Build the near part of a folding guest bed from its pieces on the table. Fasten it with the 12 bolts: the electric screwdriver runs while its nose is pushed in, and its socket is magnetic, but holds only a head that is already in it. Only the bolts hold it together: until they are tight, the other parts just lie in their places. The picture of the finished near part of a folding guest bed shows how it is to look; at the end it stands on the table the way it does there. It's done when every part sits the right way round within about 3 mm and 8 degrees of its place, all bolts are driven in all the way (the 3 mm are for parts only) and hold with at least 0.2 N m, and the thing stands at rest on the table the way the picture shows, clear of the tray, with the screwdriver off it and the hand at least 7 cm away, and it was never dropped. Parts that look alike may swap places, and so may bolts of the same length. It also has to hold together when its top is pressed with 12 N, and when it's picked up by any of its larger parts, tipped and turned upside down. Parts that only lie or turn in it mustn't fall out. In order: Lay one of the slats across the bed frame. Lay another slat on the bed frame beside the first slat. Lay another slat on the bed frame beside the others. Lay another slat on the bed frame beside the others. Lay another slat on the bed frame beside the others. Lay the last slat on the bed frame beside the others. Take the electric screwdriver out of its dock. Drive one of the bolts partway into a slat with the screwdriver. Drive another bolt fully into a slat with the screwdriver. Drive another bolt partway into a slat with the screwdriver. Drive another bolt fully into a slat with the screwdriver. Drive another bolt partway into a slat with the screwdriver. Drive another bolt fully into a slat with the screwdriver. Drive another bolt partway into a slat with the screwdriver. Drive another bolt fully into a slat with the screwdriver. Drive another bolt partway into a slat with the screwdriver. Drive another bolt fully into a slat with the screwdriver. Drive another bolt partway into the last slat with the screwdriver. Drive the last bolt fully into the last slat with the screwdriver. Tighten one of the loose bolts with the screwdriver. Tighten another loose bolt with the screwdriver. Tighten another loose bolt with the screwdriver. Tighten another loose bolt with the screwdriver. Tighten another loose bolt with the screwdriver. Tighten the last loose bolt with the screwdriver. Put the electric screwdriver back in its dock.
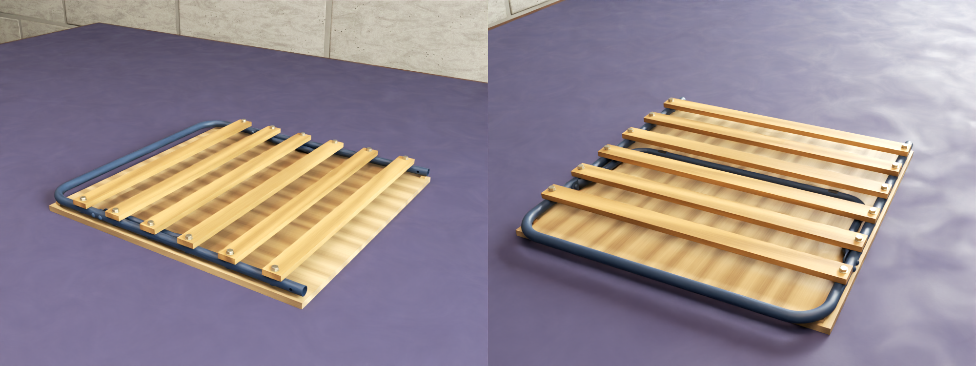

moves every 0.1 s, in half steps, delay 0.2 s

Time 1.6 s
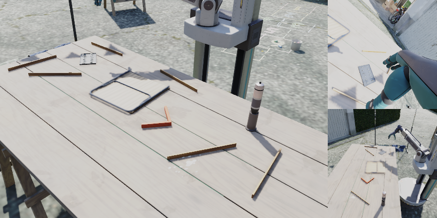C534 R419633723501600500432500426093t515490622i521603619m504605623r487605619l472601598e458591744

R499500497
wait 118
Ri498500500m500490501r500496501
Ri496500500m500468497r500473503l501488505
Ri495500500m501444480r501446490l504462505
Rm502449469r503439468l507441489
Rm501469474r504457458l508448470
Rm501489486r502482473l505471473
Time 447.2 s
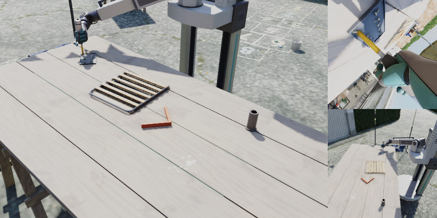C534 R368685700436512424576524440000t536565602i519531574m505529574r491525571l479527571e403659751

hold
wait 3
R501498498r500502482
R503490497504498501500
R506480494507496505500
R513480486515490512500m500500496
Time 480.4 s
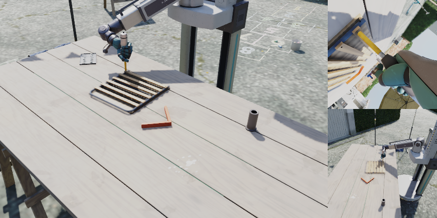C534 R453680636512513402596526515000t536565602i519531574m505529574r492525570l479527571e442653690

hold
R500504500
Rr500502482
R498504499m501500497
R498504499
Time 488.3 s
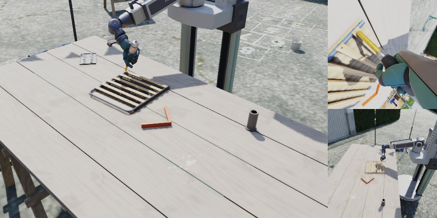C534 R460688629502547412583548527000t536565602i519532574m506529574r492525570l479527571e457640678

hold
Rl503500478
Ri501500489
Rm499500497
hold
hold
Rt498504499m500500497
hold
hold
hold
Rt497504497m501500497
Ri500500489
hold
Rl504500478
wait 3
R498490499
R497474501
R482464515499506497500
R455464539495514496500m500500497
R432470557489520496500
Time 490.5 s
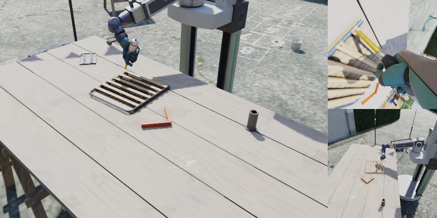C534 R459684629502547411583548527000t536566601i519532574m506529574r492525570l479527571e457638678

R422478566487522495500
R419486569487524494500i501500489
R419490569487524494500t497504499
R419492569487524495500m499499497
R421496570489524496500
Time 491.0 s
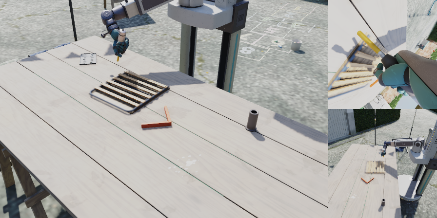C534 R441678645487537408589546506000t536566601i519532574m506529574r492525570l479527571e448636695

R423498571489526496500
R422500573487526494500m500500497l504500479
R421504574487524494500
R423506575489524496500
R425508576489524496500
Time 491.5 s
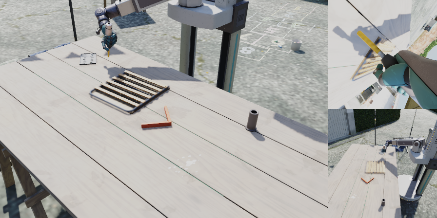C534 R420677664469526409590540481000t536565602i519532574m505529574r492525570l479527571e436641715

R425510576489526494500t498504497
R425514578489526494500m501500497
R425516576489524496500
R433516570489522496500
R443516561491520495500t498504498
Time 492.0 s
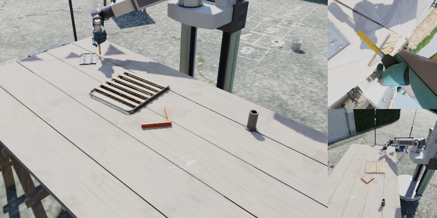C534 R400679684451518415585533458000t536565602i519532574m506529574r492525570l479527571e426648735

R456516546495516496500
R471512530497512497500
R481506519i501499489
R488504511501504498500
R494502506501504498500
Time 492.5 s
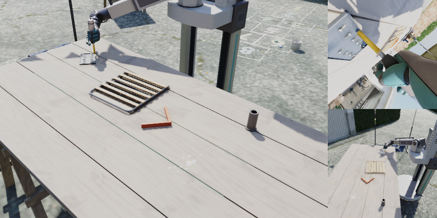C534 R388683697440513421579527445000t536565602i519532574m506529574r492525570l479527571e419656748

R497500501
Rm500500497
Rl503500479
hold
Rm499500498
hold
hold
Ri500500489
hold
hold
Rm501500497l504501479
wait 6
Ri501499489
hold
hold
hold
Rl503500479
hold
hold
Rt498503498i501500489
hold
Rm500500498
hold
R499498497
R491498490500496500500
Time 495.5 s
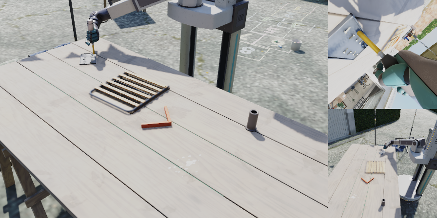C534 R386683699439513422578526443000t536565601i519531574m506529574r492525570l479527571e419657750

R484500484
R486504487l504501479
R494508494503498499500
R499508497t498504498
R501506498
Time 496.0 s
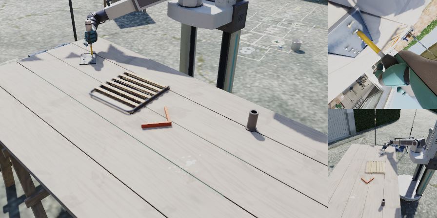C534 R384684696440512421579526445000t536565601i519531574m506529574r492525570l479527571e416657749

hold
hold
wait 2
Rm499500497
hold
hold
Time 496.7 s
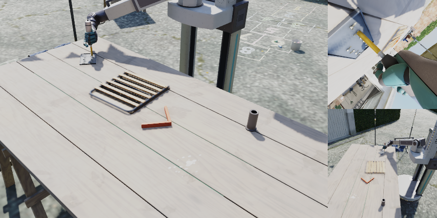C534 R384685696441513420579526445000t536565601i519531574m506529574r492525570l479527571e415658748

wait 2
Rm501500498
R497500501500504500500
R490500505500514500500l503500479
R483500507500526500500
R478500509500532500500
R476500513500536500500
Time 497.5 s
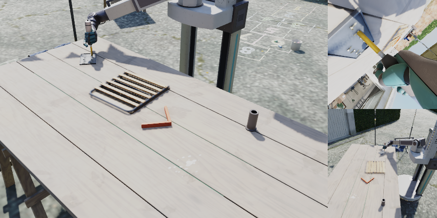C534 R383685697438513423577526442000t536565601i519531574m506529574r492525570l479527571e416658749

R476502515500538500500
R476502515502538501500
R474500514502538501500
R474500514499538502500
R475500517499536502500t499505498
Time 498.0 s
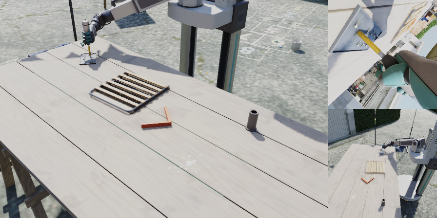C534 R376685701417513446556526421000t536565601i519531574m506529574r492525570l479527571e425658747

R475500517502536501500
R475500517502536501500
R478500516501536503500
R480500516501534503500i500500489
R482500515500532500500
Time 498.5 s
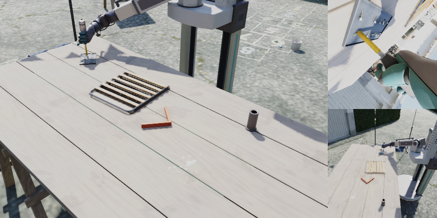C534 R369685707404513475528526408000t537565602i519531573m506529574r492525570l479527571e432657743

R485502514500530500500l504501479
R486500510502528501500
R488500511502524501500t497505497
R489500507501518503500m500500497
R492500499
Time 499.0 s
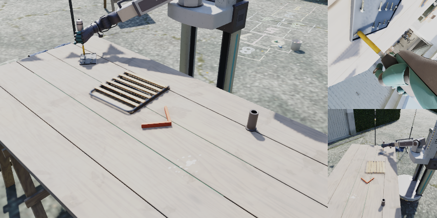C534 R364685712401513502501526404000t537565602i519531573m506529574r492525570l479527571e435657737

R495502496500504500500
R502502501i501500489
R505500504
R501500503t498504497
R497500497
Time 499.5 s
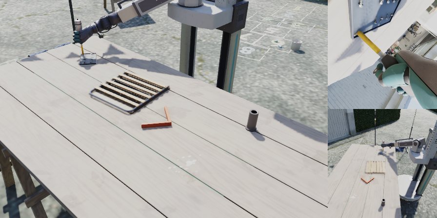C534 R363685713401513511493527404000t536566602i519531573m506529574r492525570l479527570e436657734

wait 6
Rl503500480
Rr500503482
Rt498503499
Rm500499498
hold
hold
hold
R499496497502498501500
R499484496504496501500
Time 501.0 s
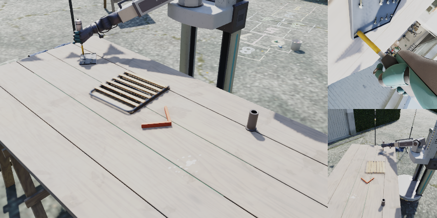C534 R363685713401513511493527404000t536565602i519531573m506528574r492525570l479527571e436657734

R499474489506492502500
R503468480512484502500
R505470472518476502500m500500498
R508472471521472501500t497504498
R510478472523470502500l504501479
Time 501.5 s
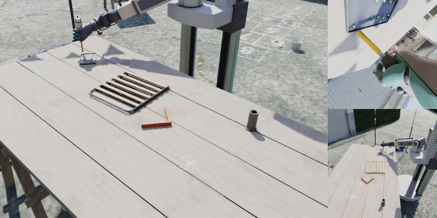C534 R363680710401510503501533406000t536565602i519531573m506528574r492525570l479527571e436653734

R510482472523470502500
R512486472523470502500
R514490473523470502500
R514494473525470500500
R515498474525470500500
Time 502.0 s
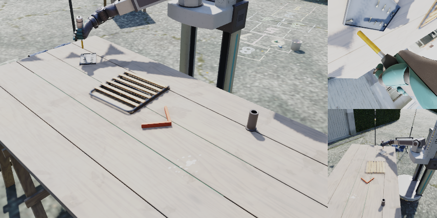C534 R367675702403509478523552418000t536565602i519531573m506529574r492525570l479527570e433645734

R517500474523470502500m500501497
R519504477523472502500
R520508477523472500500
R522510480523470500500
R522512480523470502500t498504498
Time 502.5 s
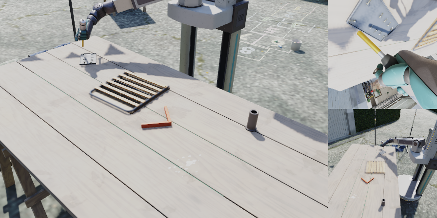C534 R372676695411513456540569440000t536565602i519531573m505529574r492525570l479527570e430640733

R523516483525470502500
R522520484525470500500m500500498
R524524487525470500500
R525528490523472500500
R526530492523472500500l503500480
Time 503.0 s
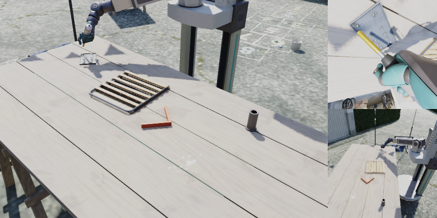C534 R378680690425522437550581468000t536565602i519531573m505529574r492525570l479527570e428638730

R525532494525470500500t498504497
R527534495525470502500m500499498
R527538496525472502500
R526542498525472500500
R525542502525472500500
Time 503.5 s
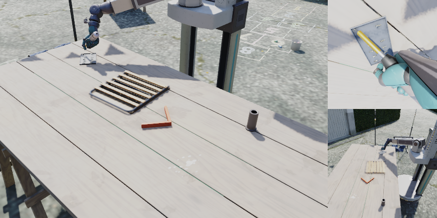C534 R386690688442534426552586500000t536566601i519531573m505529574r492525570l479527570e427640726

R522538503521476501500
R518530504517482500500
R512520502511488498500t498503499
R506514500509492499500
R504508499
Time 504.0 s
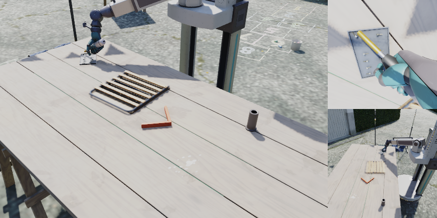C534 R393700689458546422547585525000t536566601i519531573m505529574r492525570l479527570e427644722

R503504499504498499500
hold
R500500500l504501479
hold
Rm500500497
hold
Rr500502481
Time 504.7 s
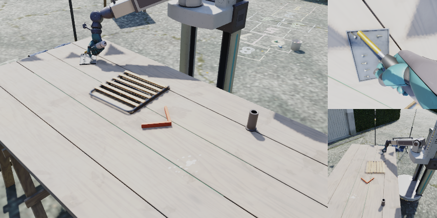C534 R394702689460549422546584529000t536565602i520531574m506529574r492525570l479527570e427645721

hold
hold
hold
hold
hold
hold
hold
hold
Rm500500498
hold
Rl503500480
hold
Rr500503482
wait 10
Ri502500490l504501479
Rm501501498
hold
Rt498503498
Ri501500490m500500498
hold
R501498498503498499500
R503500497504490495500
R508500494506482494500
R509500493508480494500i500500490m499500498
R507500492508482496500
R503502497505488498500t498504498
R500504500m500499498
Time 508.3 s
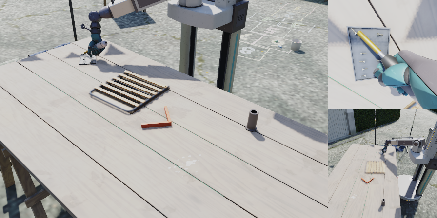C534 R395703688469552421545582537000t536565601i519531574m506529574r492525570l479527570e425645720

R497506501
R495504502501500498500
R495502502
R497502501l503500480
R498504499
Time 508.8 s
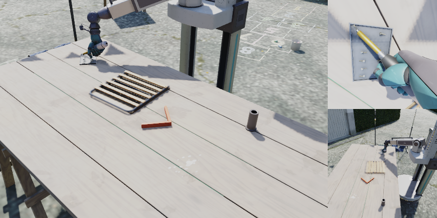C534 R396704688474554420543581540000t536565601i519531574m505529574r492525570l479527570e423646719

hold
R498502499m501500497
hold
R497500501
R495500502
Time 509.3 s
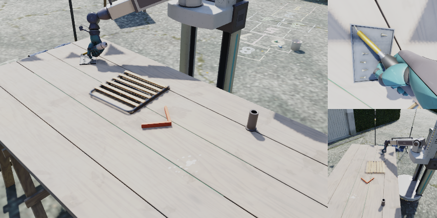C534 R395705688474554420543581540000t536565601i519531574m506529574r492525570l479527570e423647719

R495498502
R495498502
hold
Rm500500498
hold
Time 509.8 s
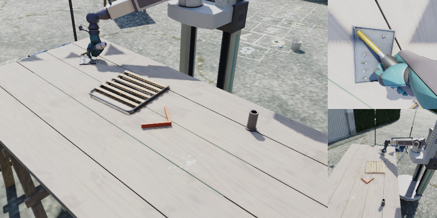C534 R394705689474554420543581540000t536565601i519531574m506529574r492525570l479527570e422647719

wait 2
Rl504501479
hold
Ri501500490m499500498
R498498499497502501500
R494496498490508505500
R494492500482512509500
R494492500480514510500t498505498
R494492500480514510500
R491492501480514510500m501500498
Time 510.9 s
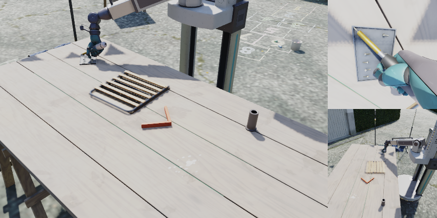C534 R393704688468547418542585533000t536565601i519531574m505529574r492525570l479527570e424648722

R493492502480514510500
R493492502481514512500
R493492502481512512500
R493490502480514510500
R495492502480514510500
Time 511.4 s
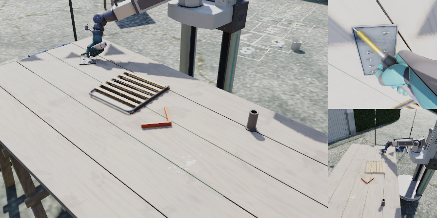C534 R391701688453528416535593512000t537565602i519531574m506529574r492525570l479527570e431651727

R495492502480512510500
R495492502480512510500
R495492502480514510500t498504497
R495492502481514512500m500500497
R495492502480514510500l503500480
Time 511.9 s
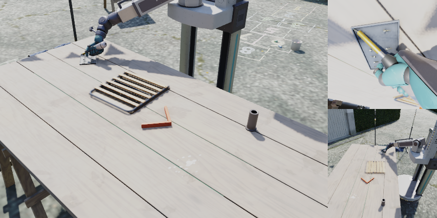C534 R389698689442507419525596491000t537565602i519531574m506529574r492525570l479527570e437656731

R496492505480514510500
R496492505480512510500
R497492503482512511500i501500489
R497492503480514510500
R499494504480514510500
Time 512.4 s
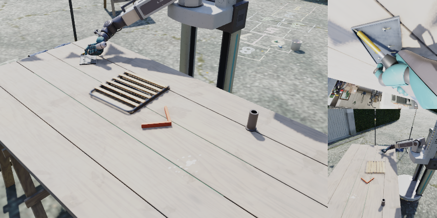C534 R388695690433486428512595471000t536566601i519531574m506529574r492525570l479527570e443662733

R498494506480514510500
R499494504480514510500t498504498
R499492504480514510500
R500494506480512508500
R500494506480512508500
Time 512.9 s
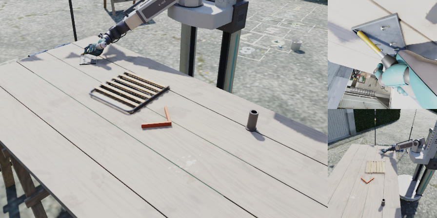C534 R387692692427466441497588453000t536566601i519531573m506529574r492525570l479527570e448669733

R498494506480514510500
R498494506480514510500
R500494506482514511500
R500494506480514510500m499500498
R498494506485510507500t497504499l504501479
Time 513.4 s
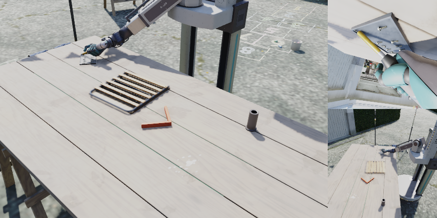C534 R387690694425449457482577439000t536565601i519531574m506529574r492525570l479527570e451677731

R499496504493506502500
R497496501501500498500
R496498499506496494500
R495498496511494491500m501499498
R496500494514492490500
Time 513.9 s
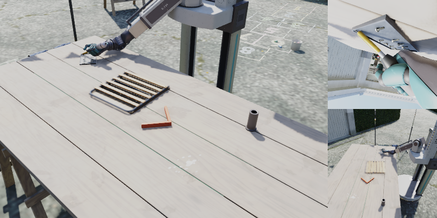C534 R387688696426441468473570433000t536565603i519531574m505529574r492525570l479527570e453681729

R498500495513492492500t498504497
R499500497508494494500m500500498
R499498497
R499498497503498497500
R501496496
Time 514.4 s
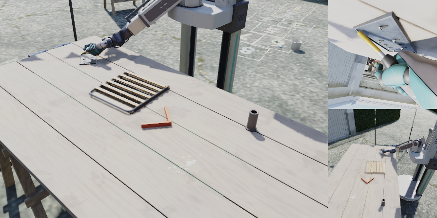C534 R386689695425448459481577439000t536565602i519531573m506528574r492525570l479527570e451677731

R503494497
R504490495l503500480
R504484495
R504486495
hold
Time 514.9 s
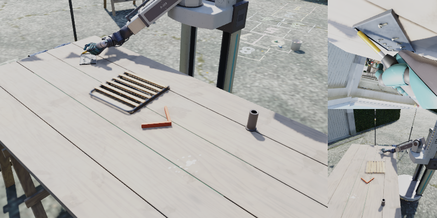C534 R387688694425449458482577439000t536565602i519531573m506529574r492525570l479527570e452675731

R499498497
hold
hold
hold
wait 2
Rl504501480
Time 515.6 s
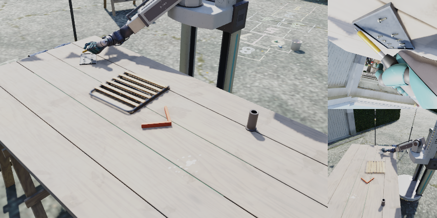C534 R387686694425449457482577439000t536565602i519531573m505529574r492525570l479527570e452674731

Rm500501498
hold
hold
hold
hold
Rm500500498
Ri500500490
hold
hold
Rm500499498
hold
Rl503500480
hold
hold
hold
Ri501500489
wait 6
Rm501500498
hold
Rl504501479
hold
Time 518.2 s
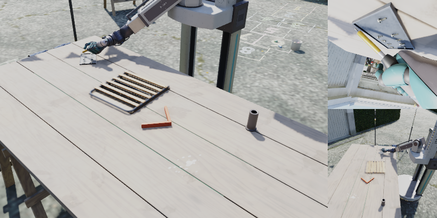C534 R387686694425449457482577439000t536565602i519531574m506529574r492525570l479527570e452674731

hold
Rm500500498
hold
R510494491502498494500m499500498
R522486480503494492500
R536476462506488489500
R547466444510482484500
R544462426514476479500
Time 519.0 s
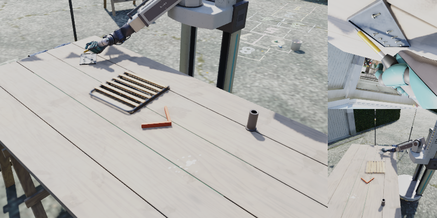C534 R391684691425452455486579440000t536565602i519531573m505529574r492525570l479527570e454671730

R534464414514474477500
R524468407514472477500l503500480
R521472402514472477500
R528474402514472477500
R536476402514474479500
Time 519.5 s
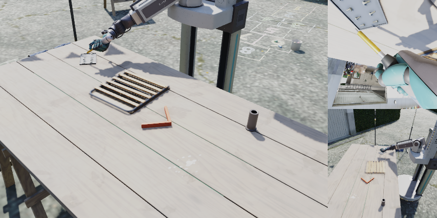C534 R401677670430470435512585449000t536565602i519531573m505529574r492525570l479527570e457656720

R545480406514474479500
R549482407513476481500m501500498
R554484411513476481500
R559486415511476481500
R566490419511478481500
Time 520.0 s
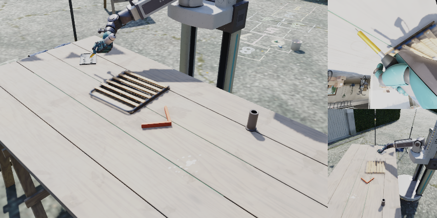C534 R412672644443490419536586464000t536565602i519531573m506529574r492525570l479527570e455644704

R569490422510478482500i501500490
R574492426512478483500l504501480
R577492431512478483500
R582492435510478482500
R584494440510478482500m500501498
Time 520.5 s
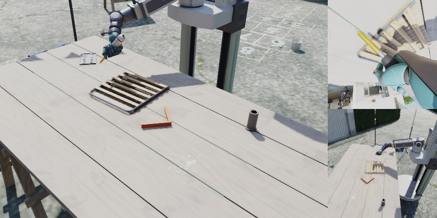C534 R431671624458505409554582480000t536565602i519531574m506529574r492525570l479527570e459636688

R587494445510478482500
R590496448510480482500
R593500452510480482500m499500498
R594502454510478484500
R595502459510478484500r500503482
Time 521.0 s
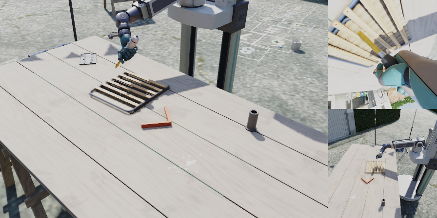C534 R455670609476518405567574497000t536565602i519531574m506529574r492526570l479527570e468632674

R597502464512478483500l503500480
R599502471512478483500
R599504477510478482500
R600506475511478481500m501499498
R597508470513476481500
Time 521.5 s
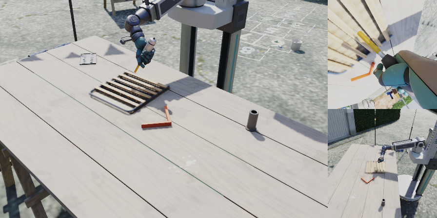C534 R481671600497528404575564517000t536565602i519531574m505529574r492526570l479527570e478631662

R592512460513476481500
R587516452513476481500
R573518449511478481500
R554520453510480484500
R532522469506486489500
